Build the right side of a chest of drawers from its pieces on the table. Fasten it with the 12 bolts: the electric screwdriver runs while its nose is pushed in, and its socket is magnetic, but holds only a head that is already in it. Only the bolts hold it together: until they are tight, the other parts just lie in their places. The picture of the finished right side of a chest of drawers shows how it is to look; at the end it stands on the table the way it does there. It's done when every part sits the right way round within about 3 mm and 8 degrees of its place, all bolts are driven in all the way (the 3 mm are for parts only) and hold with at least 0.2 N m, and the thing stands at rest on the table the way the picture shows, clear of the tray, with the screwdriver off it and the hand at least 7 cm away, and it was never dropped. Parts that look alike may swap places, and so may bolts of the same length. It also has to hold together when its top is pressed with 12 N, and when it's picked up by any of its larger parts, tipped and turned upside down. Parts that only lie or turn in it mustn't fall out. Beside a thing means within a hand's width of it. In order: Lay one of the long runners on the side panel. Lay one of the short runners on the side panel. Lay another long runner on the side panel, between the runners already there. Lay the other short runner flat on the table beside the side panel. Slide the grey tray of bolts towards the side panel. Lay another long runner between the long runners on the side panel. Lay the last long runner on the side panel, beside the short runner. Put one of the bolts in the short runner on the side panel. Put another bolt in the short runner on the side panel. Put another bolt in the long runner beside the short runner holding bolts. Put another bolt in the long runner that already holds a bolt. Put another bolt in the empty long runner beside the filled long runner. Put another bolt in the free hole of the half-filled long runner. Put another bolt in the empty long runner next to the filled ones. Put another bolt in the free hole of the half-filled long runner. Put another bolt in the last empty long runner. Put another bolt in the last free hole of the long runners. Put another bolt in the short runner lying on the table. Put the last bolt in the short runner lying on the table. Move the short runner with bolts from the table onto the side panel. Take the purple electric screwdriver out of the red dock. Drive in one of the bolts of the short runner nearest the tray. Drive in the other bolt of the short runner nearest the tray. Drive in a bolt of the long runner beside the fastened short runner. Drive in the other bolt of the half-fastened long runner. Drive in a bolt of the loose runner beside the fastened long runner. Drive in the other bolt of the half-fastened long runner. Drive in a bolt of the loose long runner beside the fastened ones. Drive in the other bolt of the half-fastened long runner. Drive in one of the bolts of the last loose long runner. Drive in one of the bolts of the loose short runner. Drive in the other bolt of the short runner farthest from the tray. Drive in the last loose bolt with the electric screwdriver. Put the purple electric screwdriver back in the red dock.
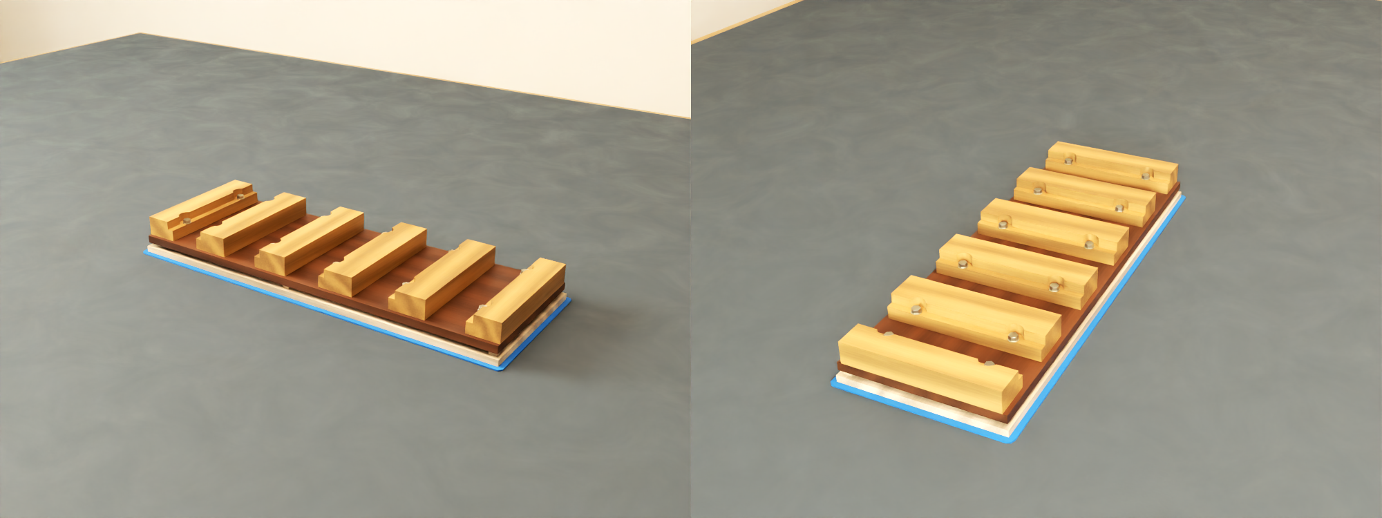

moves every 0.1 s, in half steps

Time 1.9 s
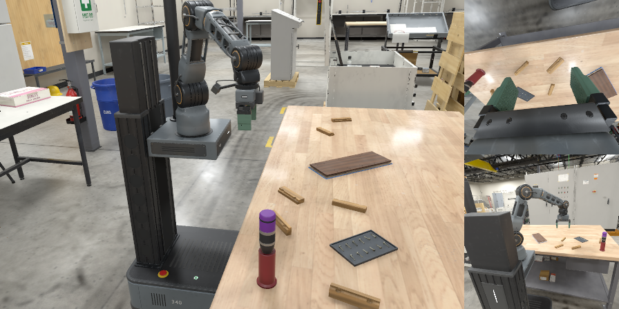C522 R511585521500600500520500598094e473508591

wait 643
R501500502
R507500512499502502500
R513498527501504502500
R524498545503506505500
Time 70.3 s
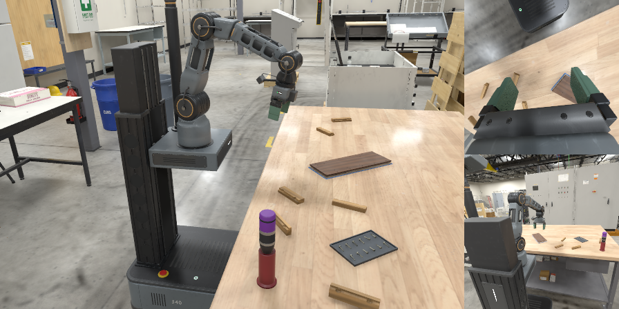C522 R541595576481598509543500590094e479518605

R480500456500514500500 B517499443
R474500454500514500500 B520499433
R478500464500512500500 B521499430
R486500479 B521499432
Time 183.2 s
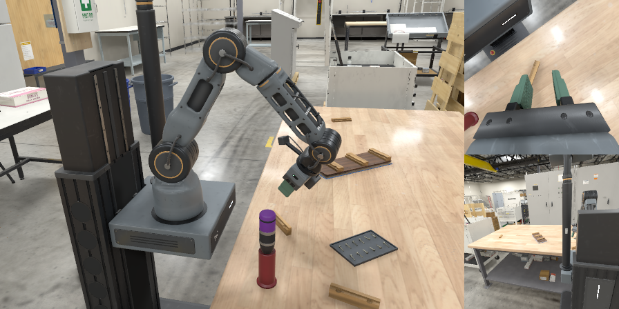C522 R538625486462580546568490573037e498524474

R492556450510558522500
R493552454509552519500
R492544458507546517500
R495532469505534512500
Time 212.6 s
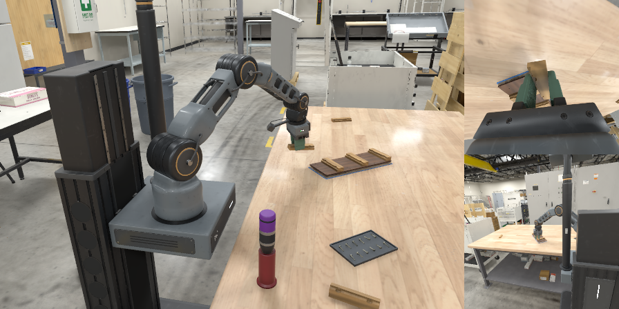C522 R563631586511598517476486596024e504545524

R511534545483474474500
R509546547489482482500
R508558542495492490500
R505558533499498496500
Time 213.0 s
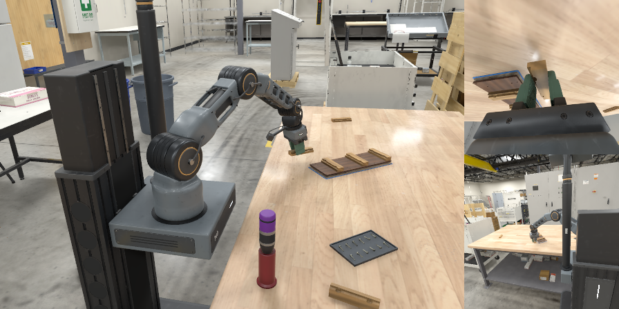C522 R565642597523597510462500592024e505555532

R502548521
R500534513
R500522506
R499512502
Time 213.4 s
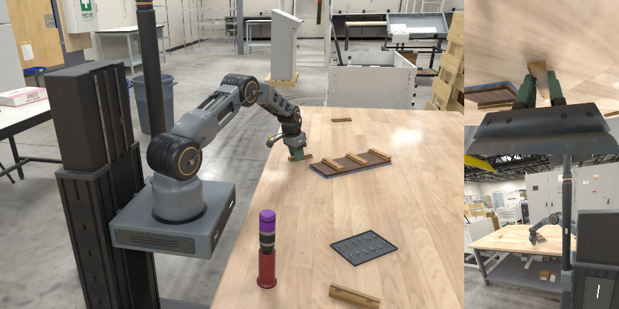C522 R565649599523597510462500592024e506562535

hold
hold
R501500498
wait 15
R500500500
R500504500
R500506500
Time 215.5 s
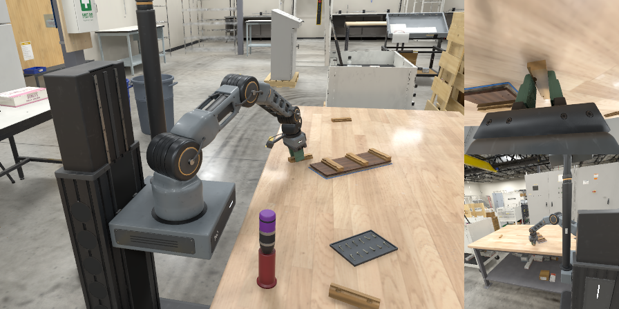C522 R565649599523597510462500592024e506562536

R500508500
R500506500
R500508500
R500508500
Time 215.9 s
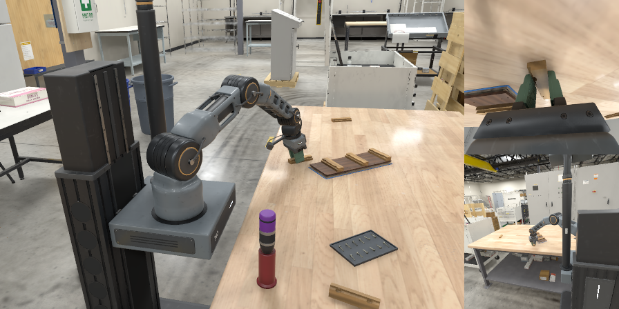C522 R565651599523597510462500592024e506563536

R500500500
hold
hold
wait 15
R500500500500500500515
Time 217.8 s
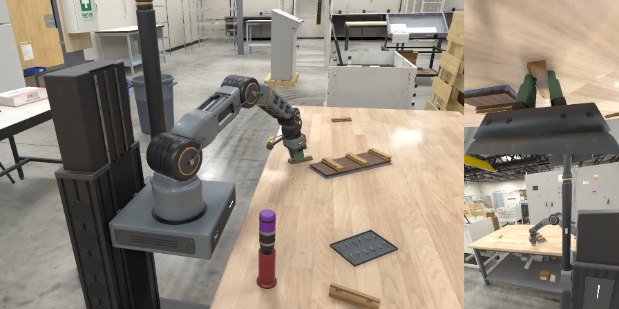C522 R565651599523597510462500592024e506563536

hold
hold
hold
hold
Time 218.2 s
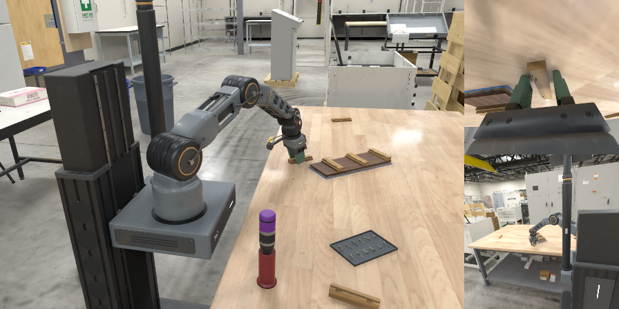C522 R565651599523597510462500592039e506563536

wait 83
R500494500
R500488500
R500480500
R498478499
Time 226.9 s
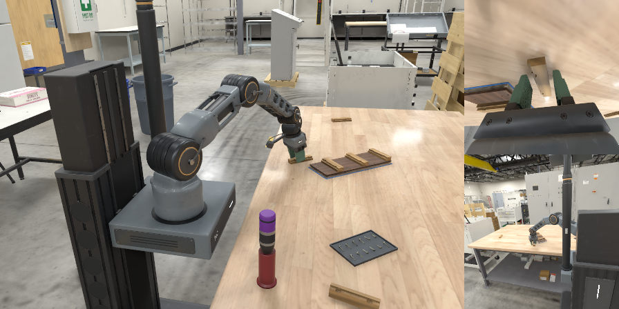C522 R566648599523597510462500592039e506562536

R499478496500502500500
R500484492502504501524
R503486476503514503500
R505488456507528504500
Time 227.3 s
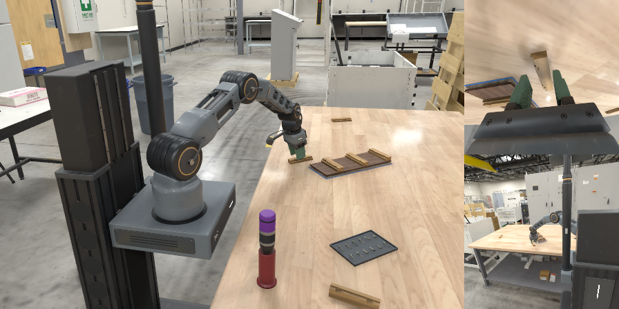C522 R565645598523597511464499593039e506558534

R510488432511542505500
R514492412515552507500
R517496396517560507500
R518498388517564507500
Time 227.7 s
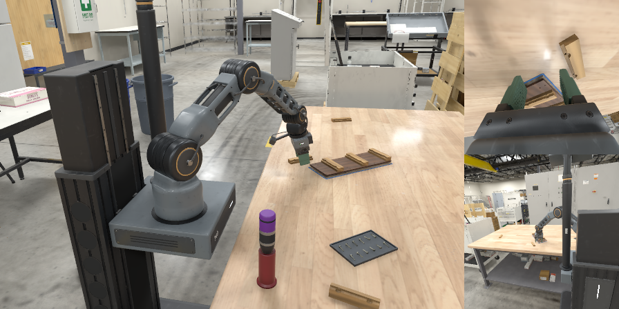C522 R568643580523597512501488599063e506548525

R518500388516566509500
R515500390516566509500
R517498390516564509500
R520496389517564507500
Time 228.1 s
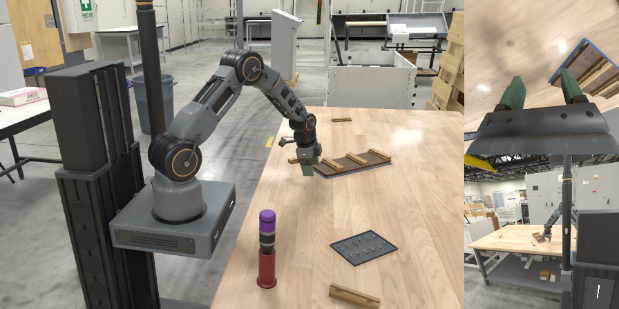C522 R572643557523596513547477585063e508540513

R521498389517564507500
R521498391516566509500
R520500393516564509500
R519502391517564507500
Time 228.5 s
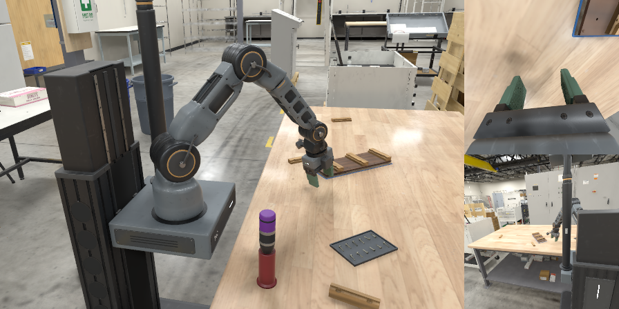C522 R576643534523596514582473551063e509535502

R519500391517564507500
R519498391517566507500
R521498391517566507500
R520498389516564509500
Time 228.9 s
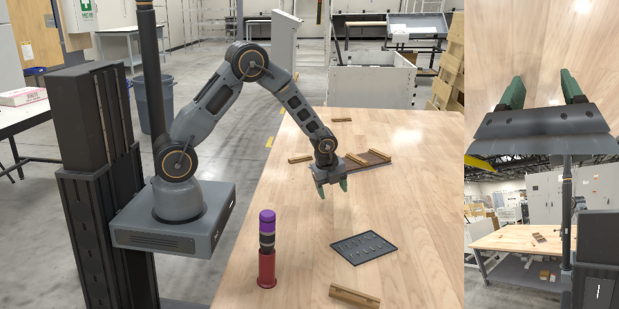C522 R580642511525596515596474504063e510533491

R520498389516564509500
R519500391517564507500
R517504390517564507500
R518506388517564507500
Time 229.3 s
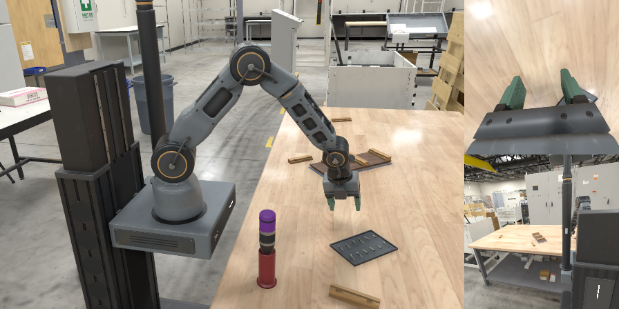C522 R583642488526595515589482458063e512533480

R518504388516566509500
R518500388516566509500
R516500400515558507500
R514500412513552506500
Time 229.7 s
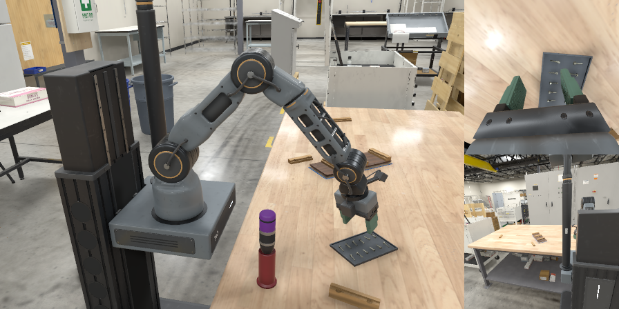C522 R587643465528595514561494421063e514536470

R509500436509538505500
R505500458506526502500
R502498480502512501500
hold
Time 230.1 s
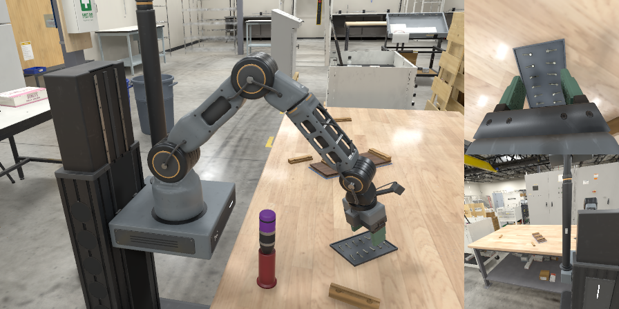C522 R588643455528595514543500410063e514538465

R500500500500500500500
hold
hold
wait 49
R500502500
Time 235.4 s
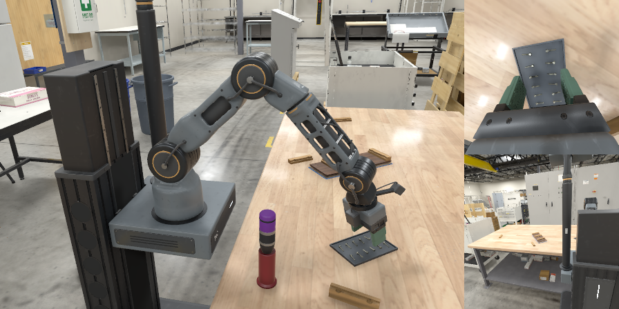C522 R588643455528595514543500410063e514538465

R502504499
R501510498
R500516500
R498520501
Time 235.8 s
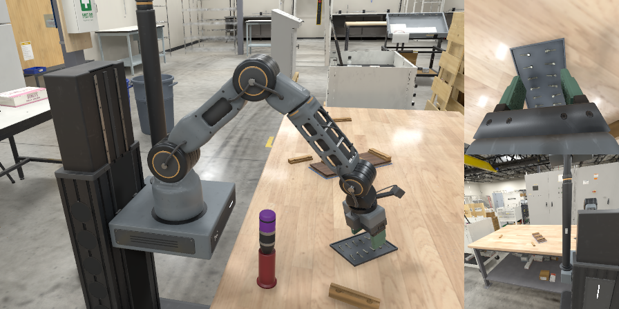C522 R588645455528595514543500410063e515539465

R500520500
R499518498
R501516498
R500512500
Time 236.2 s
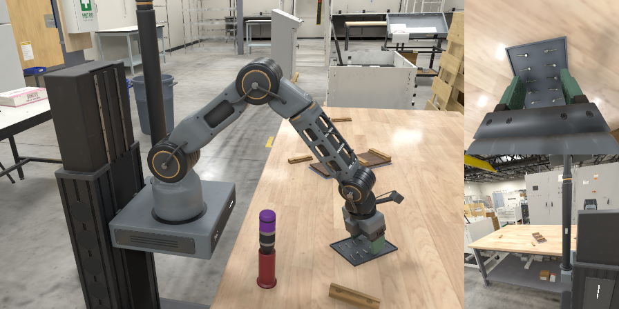C522 R588649455528595514543500410063e517541464

R500508500
R500506500
hold
R501502502
hold
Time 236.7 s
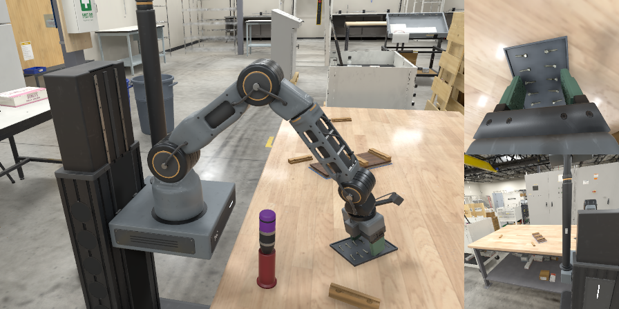C522 R588650455528595513543500410063e518541464

hold
R500502500
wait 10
R500502500500500500517
hold
hold
hold
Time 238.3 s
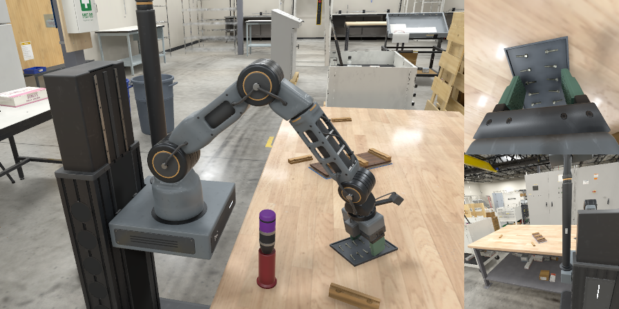C522 R588650455528595514543500410069e517541464

hold
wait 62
R500500500
R500496500
R499492502
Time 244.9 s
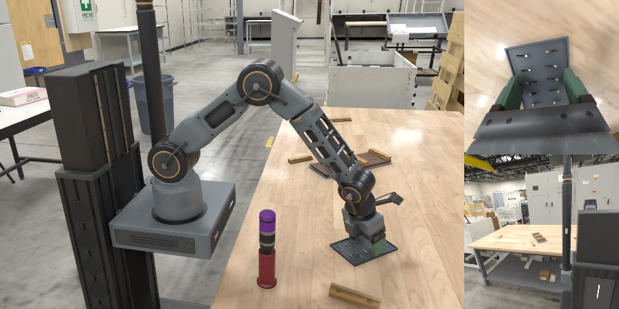C522 R588650455528595514543500410074e517541464

R498486506500498500500
R496482513500496500500
R491480522500492500500
R484482533500488500500
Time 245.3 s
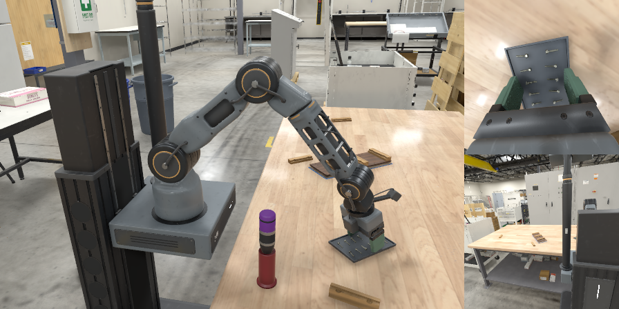C522 R587648458528595515546500411074e516540465

R478482544500484500500
R475484555500482500500
R472490563500478500500
R468494570500476500500
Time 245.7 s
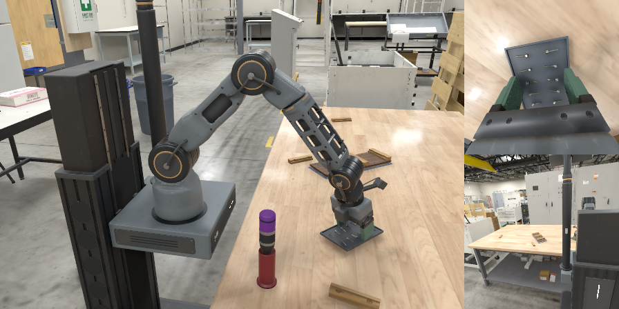C522 R583646467526595518555500417074e513536470

R466496571500476500500
R468494572500476500500
R468496570499474502500
R466496569499474502500
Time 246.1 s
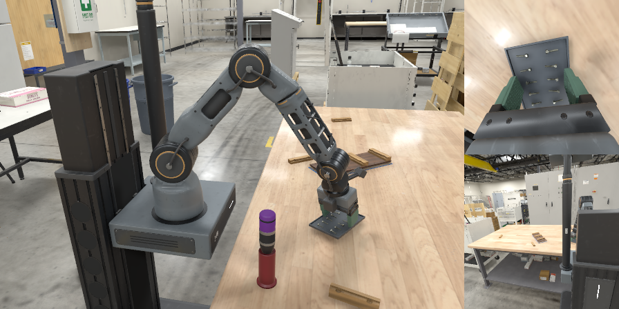C522 R576646484522595522571500430074e511533476

R466496569500474500500
R466496569500476500500
R468496570500476500500
R470494570500474500500
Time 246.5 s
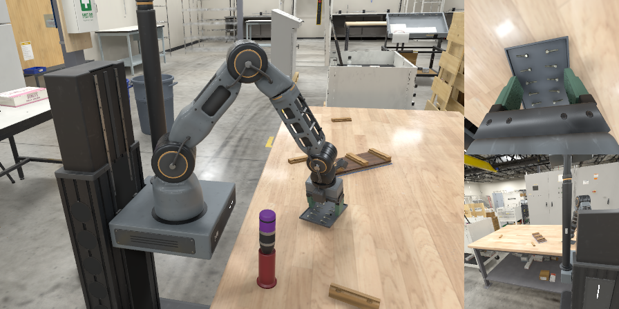C522 R569647499518595525583500444074e509532483

R470494570500474500500
R468494570500474500500
R466494569500476500500
R468492570500476500500
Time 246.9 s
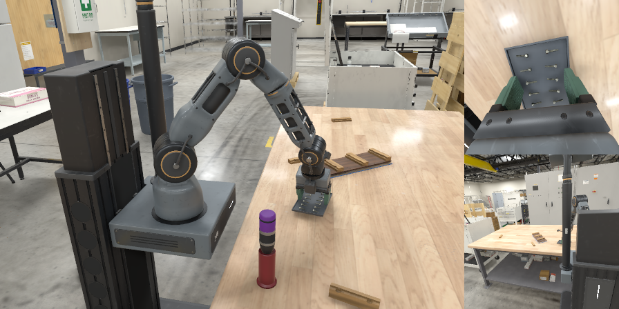C522 R563647514513595528592499460074e507531489

R468492570502476501500
R468492570502474501500
R467494565499476502500
R470496562499478502500
